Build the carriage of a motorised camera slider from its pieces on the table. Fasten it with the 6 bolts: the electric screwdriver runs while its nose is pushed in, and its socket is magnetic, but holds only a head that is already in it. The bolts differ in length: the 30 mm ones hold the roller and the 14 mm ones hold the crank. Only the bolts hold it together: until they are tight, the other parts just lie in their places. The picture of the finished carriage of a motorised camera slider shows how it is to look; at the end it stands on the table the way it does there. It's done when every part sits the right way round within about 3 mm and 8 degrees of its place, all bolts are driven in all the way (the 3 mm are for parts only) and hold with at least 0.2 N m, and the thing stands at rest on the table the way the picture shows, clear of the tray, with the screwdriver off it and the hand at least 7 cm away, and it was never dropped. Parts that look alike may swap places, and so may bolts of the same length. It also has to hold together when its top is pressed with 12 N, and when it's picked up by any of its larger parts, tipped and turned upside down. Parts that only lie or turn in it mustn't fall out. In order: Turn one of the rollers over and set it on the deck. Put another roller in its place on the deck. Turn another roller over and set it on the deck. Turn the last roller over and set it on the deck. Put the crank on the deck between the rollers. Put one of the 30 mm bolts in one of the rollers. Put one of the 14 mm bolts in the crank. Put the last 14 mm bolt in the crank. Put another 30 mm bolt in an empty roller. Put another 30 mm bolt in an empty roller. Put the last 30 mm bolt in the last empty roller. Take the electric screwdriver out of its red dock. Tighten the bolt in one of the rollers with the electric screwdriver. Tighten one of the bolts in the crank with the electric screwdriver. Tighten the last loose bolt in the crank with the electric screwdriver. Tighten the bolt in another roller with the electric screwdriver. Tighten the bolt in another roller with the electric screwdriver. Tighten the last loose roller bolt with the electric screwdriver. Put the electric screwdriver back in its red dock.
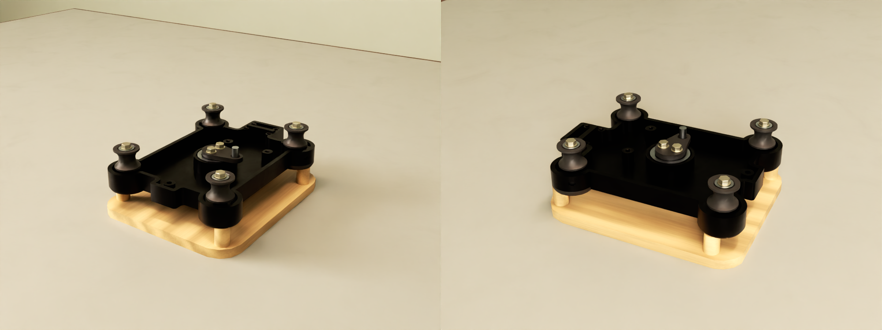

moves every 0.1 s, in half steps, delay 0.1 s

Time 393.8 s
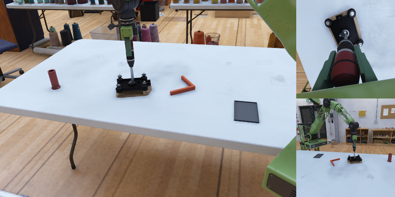C531 R469618541498600501507499600038e538486476

hold
hold
hold
R501508502
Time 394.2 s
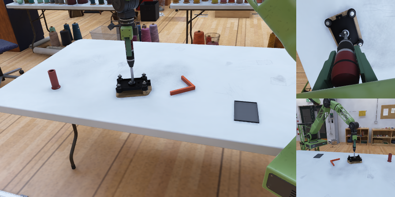C531 R469618541498600501507499600038e538486476

hold
hold
hold
R502508499
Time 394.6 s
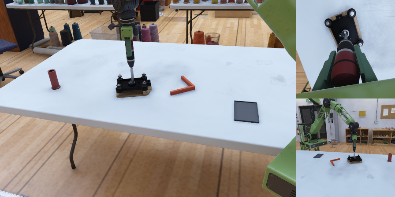C531 R469618542498600501507499600038e538486476

hold
hold
hold
hold
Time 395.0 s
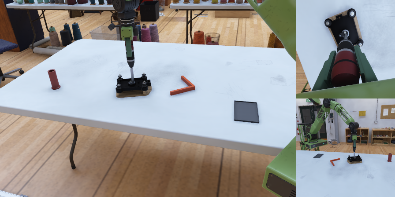C531 R469618542497600501507499600038e539486476

R500508500
hold
hold
hold
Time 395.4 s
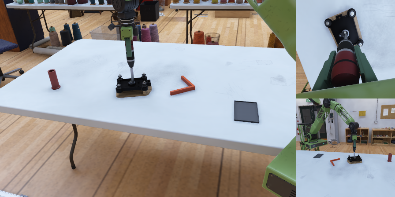C531 R469618542498600501507499600038e538486476

hold
hold
R500506500
R500486500
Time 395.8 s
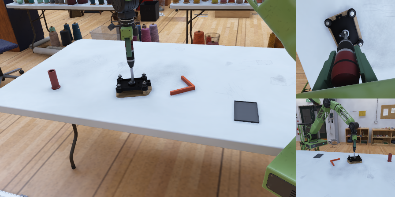C531 R469618541498600502507498600038e538486476

R498458501
R500458500
R500476500
hold
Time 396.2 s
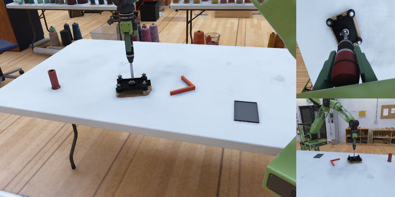C531 R469612541498600501507499600038e540484474

hold
hold
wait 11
R500496500
R502488499
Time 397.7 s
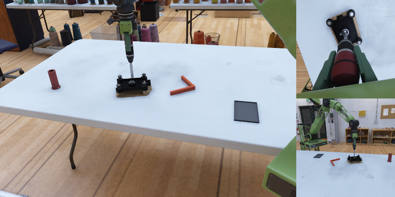C531 R469612542498600501507499600038e540484474

R503476497
R518470487
R535472473
R548478461
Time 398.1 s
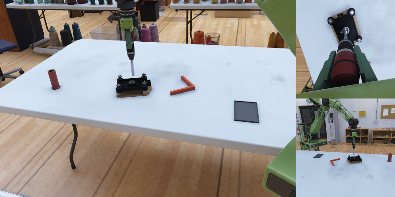C531 R473607539498600501507499600038e544479471

R551488458497500500500
R541500467
R524508482
R509508489
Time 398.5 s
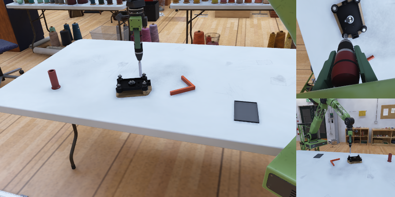C531 R481607532498600500507500600038e549473467

hold
R500498500
hold
hold
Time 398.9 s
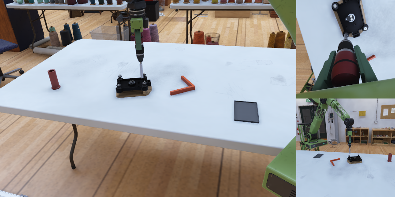C531 R482607531498600500507500600038e549473467

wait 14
R503498500
R510504499
R513508499
R511510501
R507508499
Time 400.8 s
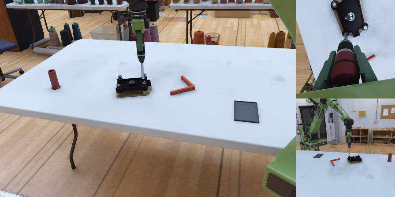C531 R483608532498600500507500600038e549473467

R503508500
R500508500
R500508500
R500504500
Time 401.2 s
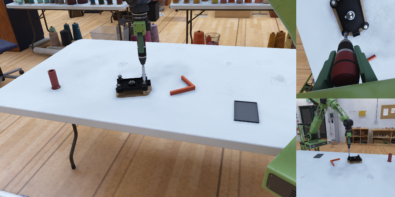C531 R484611532498600500507500600038e549474468

R500502500
R499504498
R499506498
R499508498
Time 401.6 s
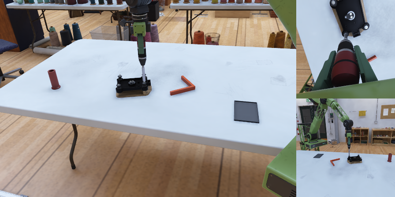C531 R484612531498600500507500600038e549474468

R500508500
R500510500
R500512500
R500512500
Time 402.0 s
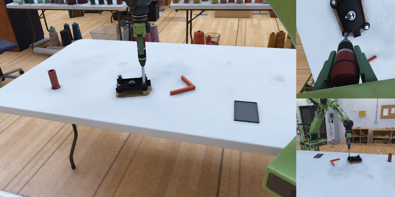C531 R484613531498600500507500600038e548475469

hold
hold
hold
hold
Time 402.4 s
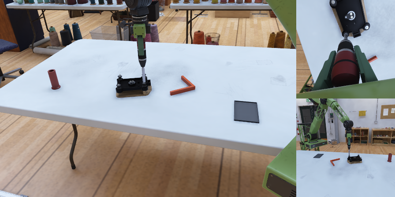C531 R484613531498600500507500600038e548475469

hold
hold
R500506500
R500508500
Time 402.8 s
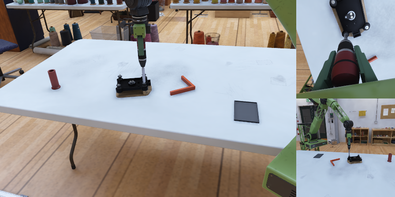C531 R484613531498600500507500600038e548475469

hold
hold
hold
hold
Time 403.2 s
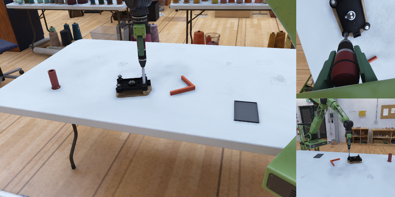C531 R484614531498600500507500600038e548475469

hold
hold
hold
R500508500
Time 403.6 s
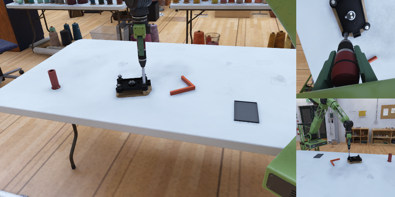C531 R484614531498600500507500600038e548475469

hold
hold
hold
hold
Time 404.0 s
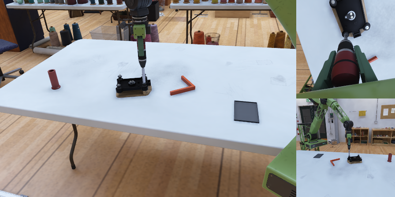C531 R484614531498600500507500600038e548475469

hold
hold
hold
R500508500
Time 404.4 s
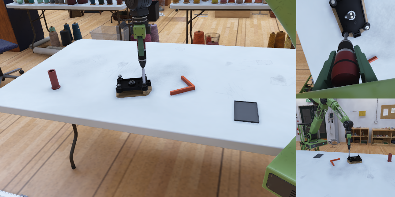C531 R484614531498600500507500600038e548475469

hold
hold
hold
hold
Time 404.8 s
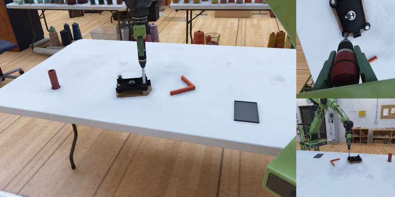C531 R484614531498600500507500600038e548476469

hold
hold
R500508500
hold
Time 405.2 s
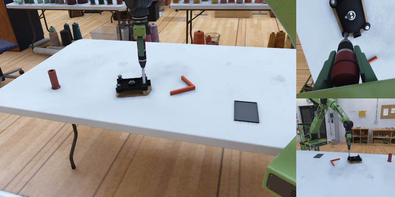C531 R484614531498600500507500600038e548476469

hold
hold
hold
R500508500
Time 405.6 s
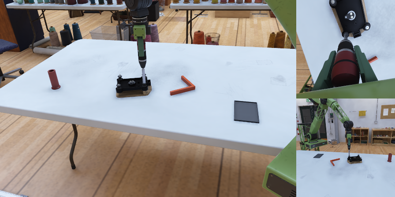C531 R484615531498600500507500600038e547476469

hold
hold
R499506498
hold
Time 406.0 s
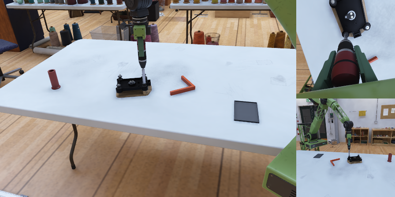C531 R484615531498600500507500600038e547476470

R500508500
hold
hold
hold
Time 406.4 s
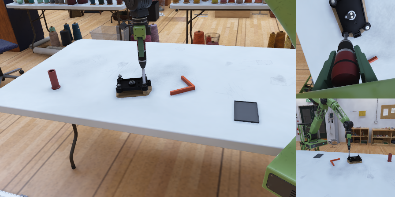C531 R484615531498600500507500600038e547476470

hold
hold
hold
hold
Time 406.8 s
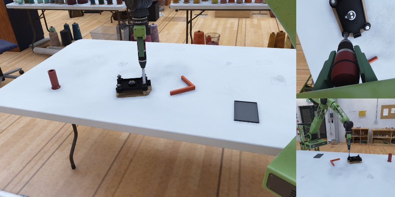C531 R484615531498600500507501600038e547476470

hold
hold
R500486500
R500460500
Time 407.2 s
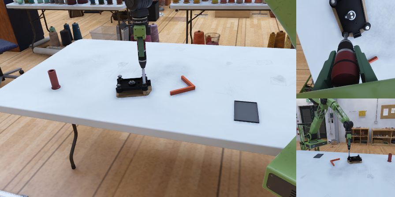C531 R484615531498600500507500600038e548475469

R500460500
R500476500
hold
hold
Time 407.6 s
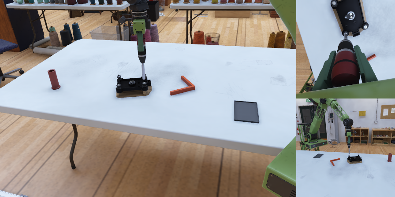C531 R484609531498600500507500600038e550473467

hold
hold
hold
hold
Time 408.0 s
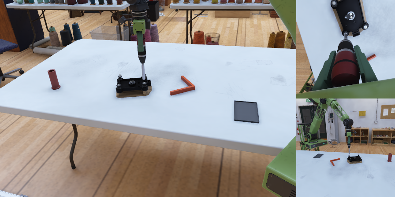C531 R484609531498600500507500600038e550473467

hold
hold
hold
hold
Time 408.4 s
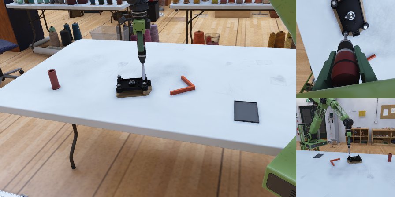C531 R484609531498600500507500600038e549473467

hold
hold
hold
hold
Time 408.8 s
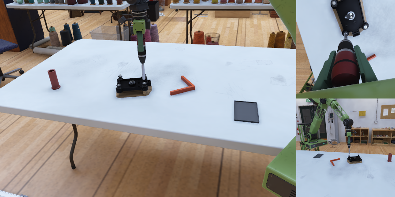C531 R484609531498600500507500600038e549473467

hold
hold
hold
hold
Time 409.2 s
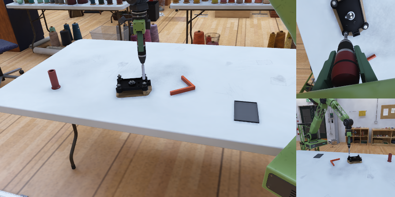C531 R484609531498600500507500600038e549473467

hold
hold
hold
hold
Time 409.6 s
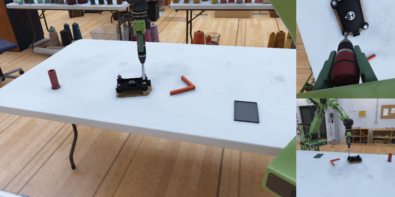C531 R484609531498600500507500600038e550473467

hold
hold
hold
hold
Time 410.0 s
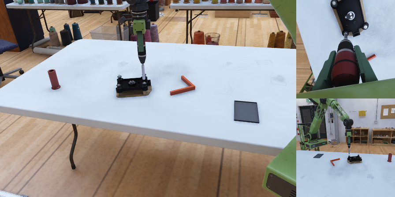C531 R484609531498600500507500600038e550473467

hold
hold
hold
hold
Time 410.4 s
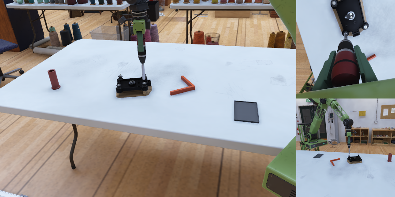C531 R484609531498600500507500600038e550473467

hold
hold
hold
hold
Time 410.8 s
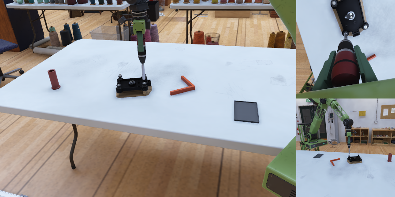C531 R484609531498600500507500600038e550473467

hold
R498490507
R496482520
R496482544
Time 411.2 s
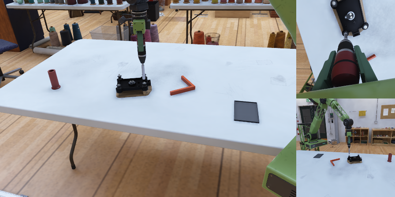C531 R484608532498600500507500600038e550473467

R492486570502500499500
R490490583
R489492581
R491500563
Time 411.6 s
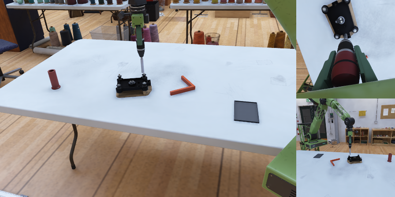C531 R482605547499600500507500600038e548480477

R494510539
R496508517
hold
hold
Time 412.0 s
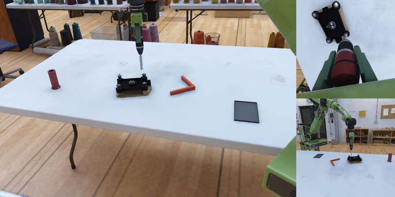C531 R480607555499600500507500600038e547483480

hold
hold
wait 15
R506502498
R515506495
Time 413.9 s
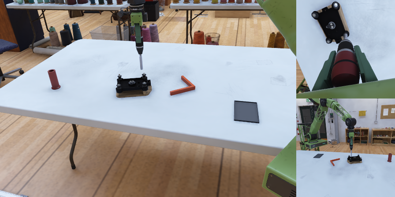C531 R481607555499600501507499600038e547483480

R515510495
R510510496
R506510498
R502508499
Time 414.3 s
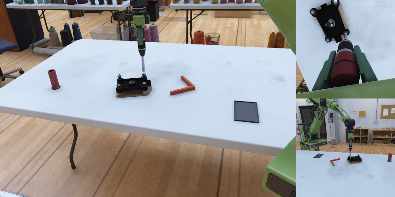C531 R483610554499600501507500600038e548483480

R500506500
R500506500
R500504500
R498504501
